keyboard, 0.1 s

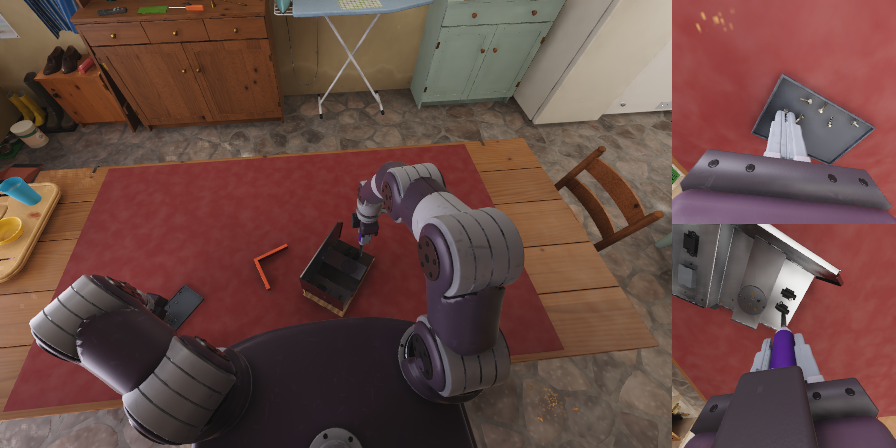R 93 812 473, -1 100 0, -13 0 99, 31. L -551 965 242, 7 100 -2, 24 0 97, 2. Base. Camera 1741, 0 84 54, 100 0 0

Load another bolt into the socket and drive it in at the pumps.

R> x10 L> x2
